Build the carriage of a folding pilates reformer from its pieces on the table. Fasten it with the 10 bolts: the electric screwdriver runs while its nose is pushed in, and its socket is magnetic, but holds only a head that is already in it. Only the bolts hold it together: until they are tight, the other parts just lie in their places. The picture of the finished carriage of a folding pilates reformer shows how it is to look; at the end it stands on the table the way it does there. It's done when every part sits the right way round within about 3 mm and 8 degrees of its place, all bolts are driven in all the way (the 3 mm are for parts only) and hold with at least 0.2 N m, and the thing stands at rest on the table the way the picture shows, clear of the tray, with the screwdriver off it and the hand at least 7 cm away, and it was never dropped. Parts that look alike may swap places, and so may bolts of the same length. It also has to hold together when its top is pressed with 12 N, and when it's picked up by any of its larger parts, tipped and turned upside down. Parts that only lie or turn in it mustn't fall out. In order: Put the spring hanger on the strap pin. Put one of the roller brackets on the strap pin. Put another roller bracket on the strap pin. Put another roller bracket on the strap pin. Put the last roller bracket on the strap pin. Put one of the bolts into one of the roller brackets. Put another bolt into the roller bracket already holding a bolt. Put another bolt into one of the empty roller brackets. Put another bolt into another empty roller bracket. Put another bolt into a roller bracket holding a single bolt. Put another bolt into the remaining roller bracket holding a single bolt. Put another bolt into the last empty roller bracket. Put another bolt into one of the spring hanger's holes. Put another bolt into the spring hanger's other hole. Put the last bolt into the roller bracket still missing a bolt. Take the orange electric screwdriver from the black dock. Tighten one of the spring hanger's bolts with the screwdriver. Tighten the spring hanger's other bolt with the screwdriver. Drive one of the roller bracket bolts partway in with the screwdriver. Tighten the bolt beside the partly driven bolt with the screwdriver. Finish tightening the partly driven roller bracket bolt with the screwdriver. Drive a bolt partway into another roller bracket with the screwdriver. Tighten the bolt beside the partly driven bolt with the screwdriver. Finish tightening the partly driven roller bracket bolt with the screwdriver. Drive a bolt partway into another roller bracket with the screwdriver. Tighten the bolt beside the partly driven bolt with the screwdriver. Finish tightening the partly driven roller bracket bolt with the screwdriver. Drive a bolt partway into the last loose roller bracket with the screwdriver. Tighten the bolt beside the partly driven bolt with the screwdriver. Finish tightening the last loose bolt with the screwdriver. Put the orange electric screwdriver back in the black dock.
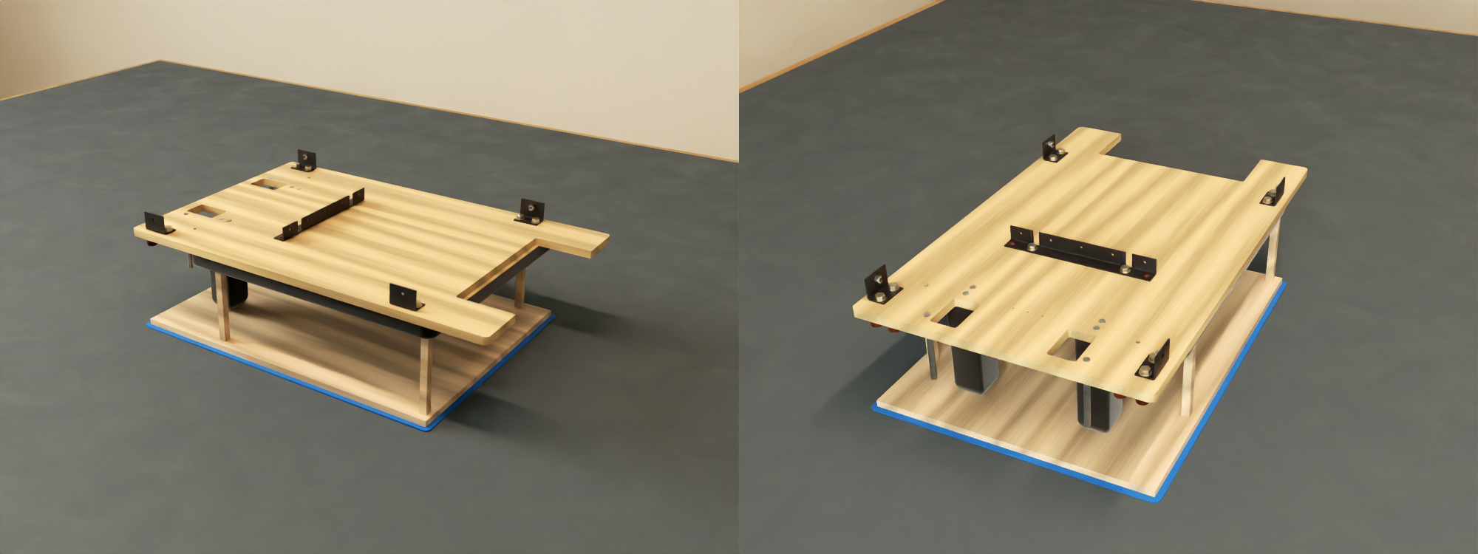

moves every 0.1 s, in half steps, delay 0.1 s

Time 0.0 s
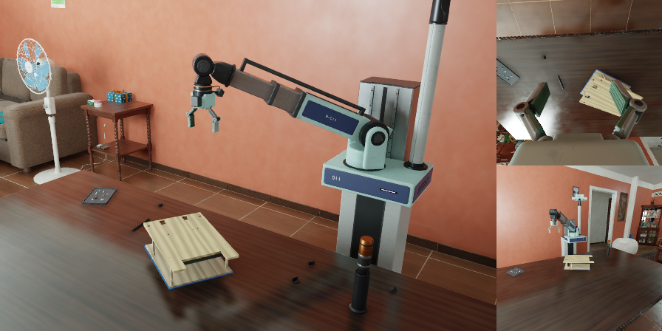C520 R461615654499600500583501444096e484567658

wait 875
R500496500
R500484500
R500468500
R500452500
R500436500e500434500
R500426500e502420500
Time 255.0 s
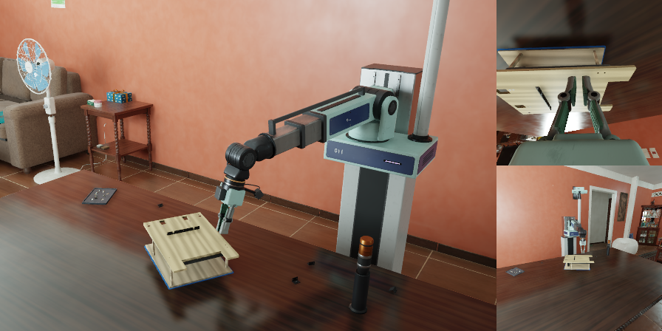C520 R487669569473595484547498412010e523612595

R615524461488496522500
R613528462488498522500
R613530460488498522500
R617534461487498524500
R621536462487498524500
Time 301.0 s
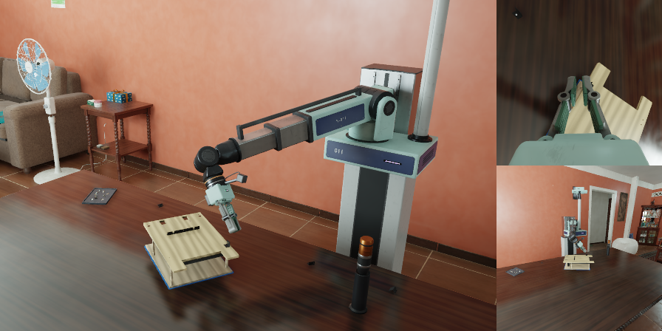C520 R493666568541576450464464414010e490618609

R545504500477422534500
R545506498476422532500
R547508499474420532500
R547510497472418529500
R547510497470416529500
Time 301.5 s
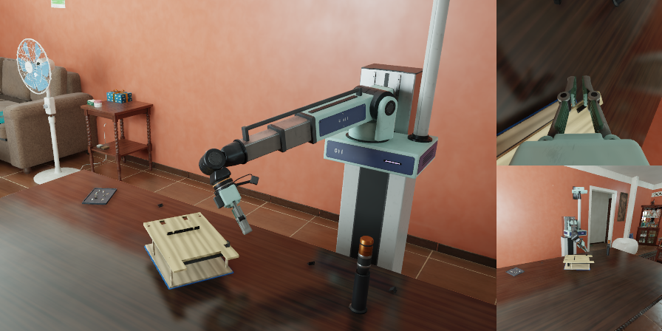C520 R502667568548579461522446419010e495618604

R549512497468416527500
R549512499465414524500
R549514499466416520500
R547514499466418518500
R547514499466420516500
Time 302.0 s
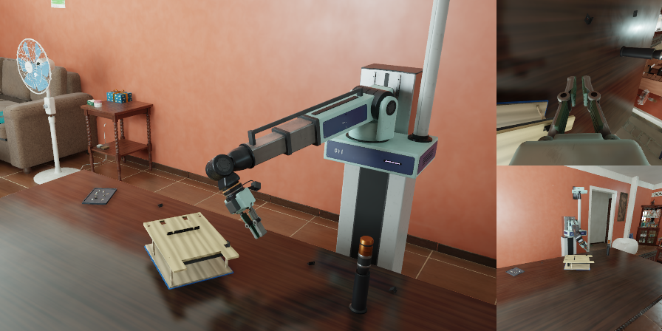C520 R512669568555579473568439460010e500620597

R549516497464418516500
R549516497461416513500
R550518495459416511500
R550516495458414508500
R550516495458416506500
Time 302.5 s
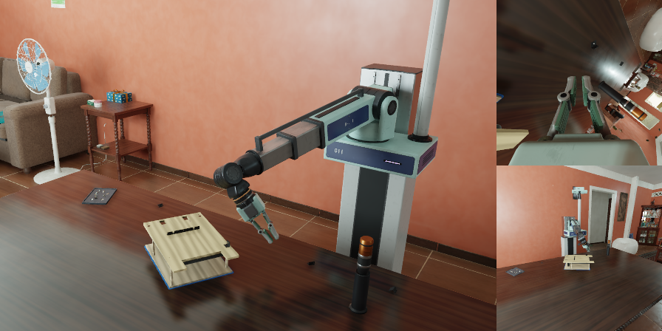C520 R521673568560579484580442514010e505622592

R550518495459416502500
R547520497459420500500
R545520496460422498500
R545522498458422496500
R545524498456422494500
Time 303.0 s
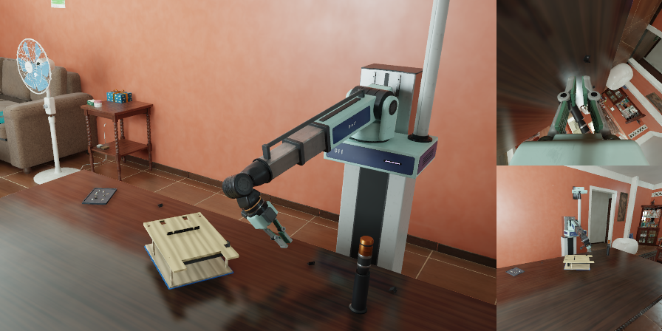C520 R531677567565576498552457574010e512627584

R545526496455420491500
R545530496453420489500
R544536496452420487500
R539538497456426487500
R533538498460434486500
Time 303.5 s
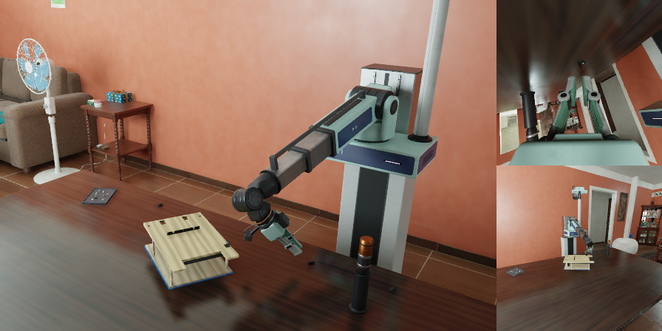C520 R540683567568572511501484599010e518634577

R524534501468448488500
R516526501477462492500
R510518502485476493500
hold
hold
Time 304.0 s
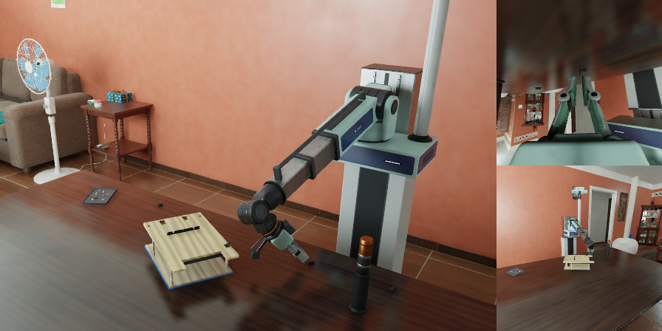C520 R543688567569570518475500597010e520640574

hold
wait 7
R504506501
R509510504
R515516505500502502500
R519520506
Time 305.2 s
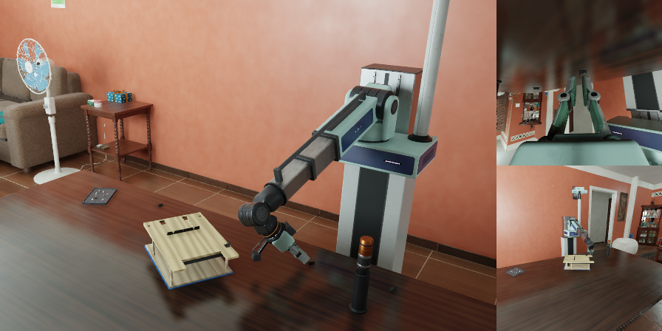C520 R545690567569570518474501597010e521641574

R521520506
R519520506500502500500
R513514505
R509510504
hold
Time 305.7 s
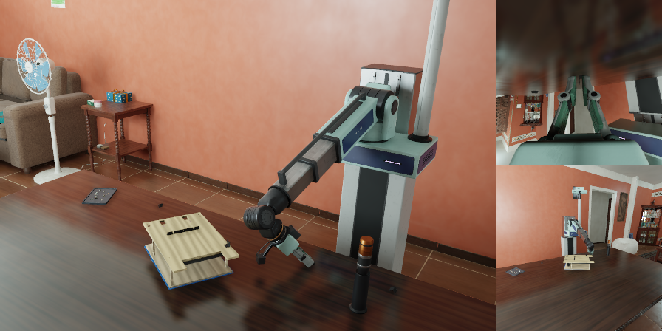C520 R548693568569571517475500597010e524644576

R502502500500500500490
hold
hold
hold
hold
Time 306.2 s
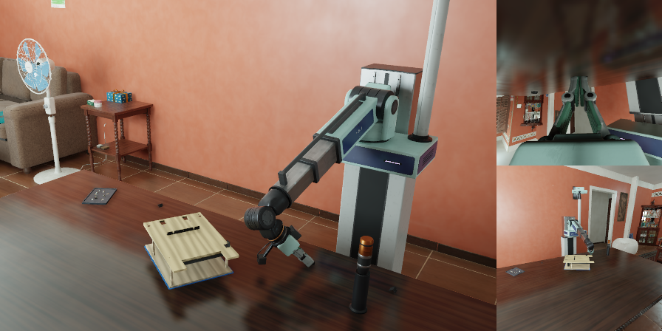C520 R548693568569570517475501597000e525644576

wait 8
R500498500500502500500
R500494500
R500490500504508503500
R502486500511518504500
R502486502521534508500
R502488502531548510500
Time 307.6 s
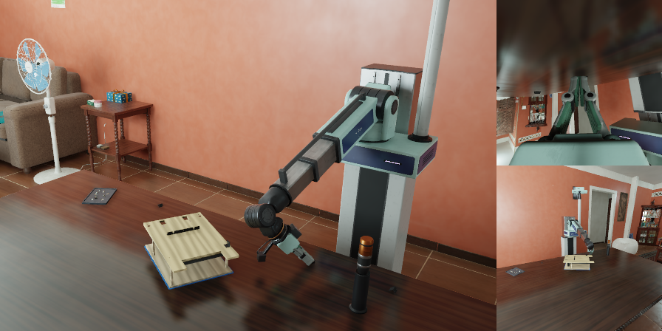C520 R548692568569571515481497598000e525643577

R501492504538562513500
R501494504542572512500
R501496504544578513500
R503496505545580511500
R501498504545580509500
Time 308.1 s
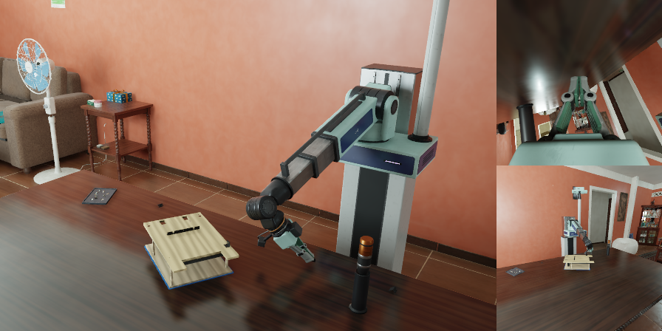C520 R549690569566575503532468589000e527639584

R501498504546582505500
R499498504544582502500
R501496504543584500500
R501498504543584498500
R503498505542584496500
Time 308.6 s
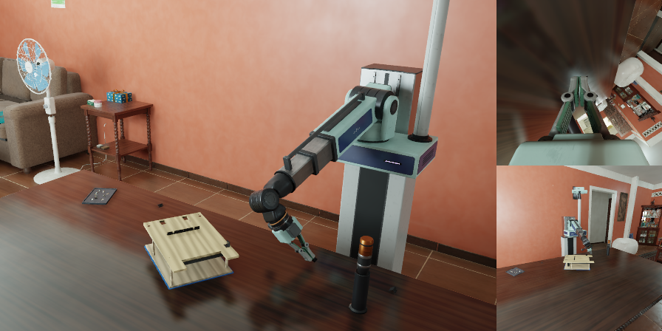C520 R549690570562578489573448545000e530637592

R503498505542584492500
R503498507541586489500
R501496504539586487500
R501496504539586487500
R501496504538586483500
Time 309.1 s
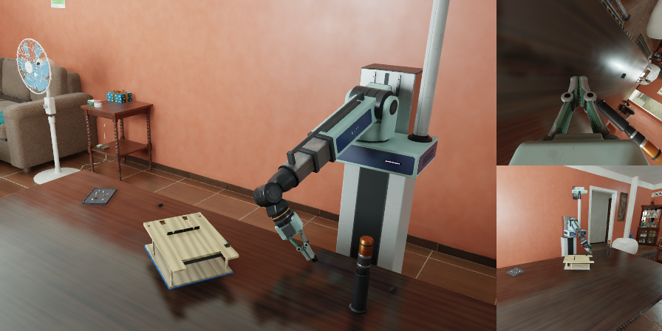C520 R550689571557579476577439482000e533636600

R503498505536586480500
R501498504535586478500
R501498504535586476500
R501498504533584474500
R501498504532584471500
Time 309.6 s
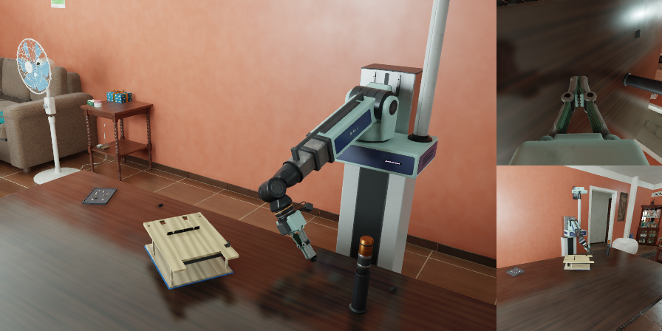C520 R550689571550579464541442430000e537635608

R503500505530584469500
R503500505529584467500
R503498505527584466500
R501498504525582464500
R501498504524582462500
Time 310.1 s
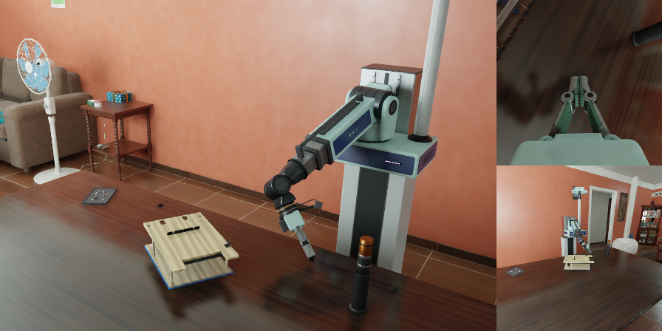C520 R550688572543577453482456412000e542635615

R501498504522582459500
R501498504522582457500
R503498505521580455500
R503500505518576457500
R503500505514568458500
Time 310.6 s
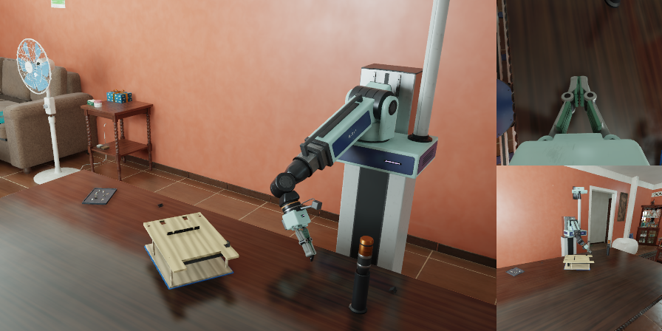C520 R551688573535574442428482433000e547636621

R501500504511556465500
R500500502507540475500
R500500500505524485500
R500500500
hold
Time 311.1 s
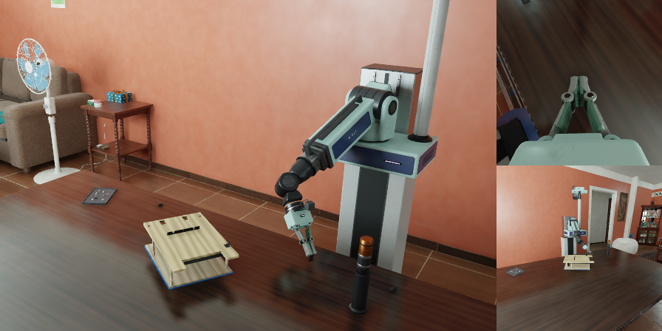C520 R551688573531571437411499455000e550637624

hold
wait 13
R500504500500502500500
R502506500
R502510500
R502510500500500498500
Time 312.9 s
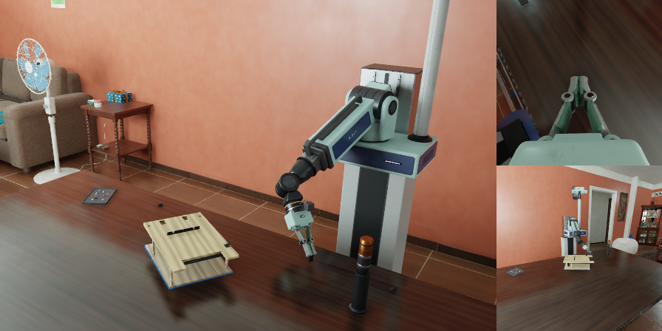C520 R551689573531571437410500456000e550637625

R500512500
R500510500
R500510500
R500508500
R500508500
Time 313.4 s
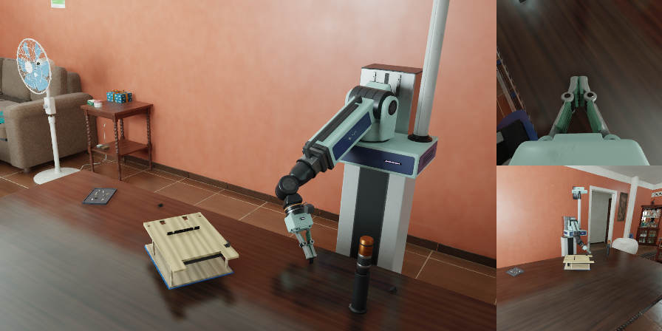C520 R551691573531571437410501456000e550639624

R500508500
hold
R500506500
R500500500
hold
hold
